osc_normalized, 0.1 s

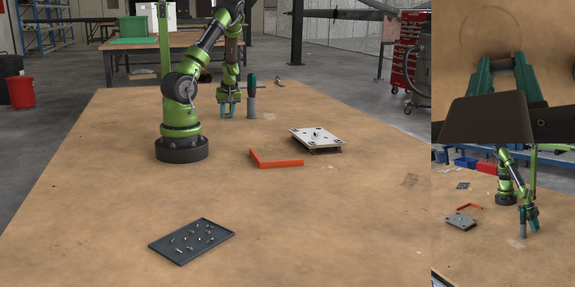R 218 411 776, -1 37 -93, 100 3 0, 28. Camera -70 -1216 1199, 14 94 -32, 99 -15 -2

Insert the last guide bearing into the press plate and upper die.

[0.000, 0.000, 0.019, 0.000, 0.000, 0.000, 1.00]
